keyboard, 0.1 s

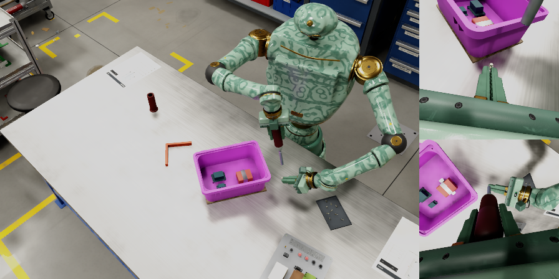R 202 1190 1008, 19 98 -9, 97 -20 -12, 35. L 250 1439 963, -75 54 39, 47 0 88, 2. Base. Camera 1521, -4 76 64, 100 6 0

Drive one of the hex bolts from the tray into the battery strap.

R> f11 s5 x13 L> x2
